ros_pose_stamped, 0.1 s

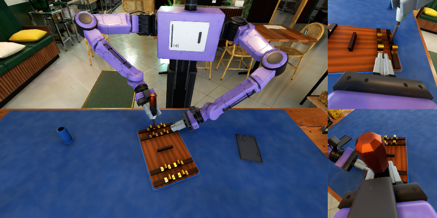R 477 -136 126, 65 55 -52, 64 -77 0, 35. L 470 -39 29, 23 -86 -46, -97 -26 0, 4. Base. Camera 989 -58 634, -74 -5 -68, -9 100 2
right_pose: {position: {x: 0.4773, y: -0.1356, z: 0.1265}, orientation: {x: -0.821, y: -0.298, z: -0.458, w: 0.168}}
right_gripper: {position: 0.0351}
left_pose: {position: {x: 0.4700, y: -0.0390, z: 0.0295}, orientation: {x: 0.677, y: -0.521, z: 0.412, w: 0.316}}
left_gripper: {position: 0.0036}
base: {forward: 0.0000, left: 0.0000, turn_left: 0.000}

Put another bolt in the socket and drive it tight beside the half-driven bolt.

right_pose: {position: {x: 0.4774, y: -0.1356, z: 0.1383}, orientation: {x: -0.821, y: -0.299, z: -0.457, w: 0.167}}
right_gripper: {position: 0.0261}
left_pose: {position: {x: 0.4702, y: -0.0384, z: 0.0255}, orientation: {x: 0.680, y: -0.522, z: 0.408, w: 0.314}}
left_gripper: {position: 0.0068}
